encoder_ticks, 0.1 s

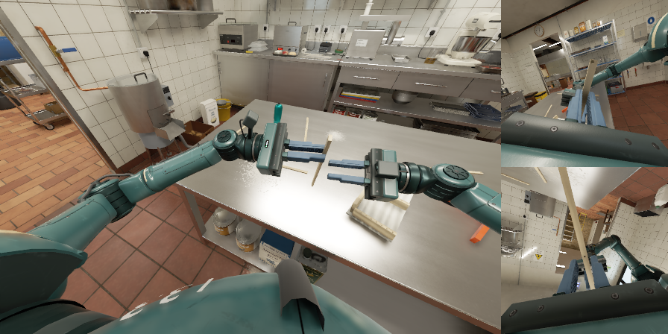R joints 49 62 -56 107 150 -46 -110, 446 -120 220, 11 99 -12, -88 4 -48, 24. L joints 53 32 -57 106 142 -38 -101, 408 -65 291, -12 -98 13, -88 4 -48, 10. Torso joints 326. Base. Head 12 42. Camera 111 17 501, 73 15 -67, 21 -98 0
2601,2759,1411,3260,3760,1526,794,24,2647,2418,1399,3250,3662,1620,903,10,326,0,0,2048,2183,2527

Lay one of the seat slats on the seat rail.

2585,2743,1450,3286,3719,1537,849,24,2649,2418,1399,3250,3661,1621,905,0,325,0,0,2048,2183,2527
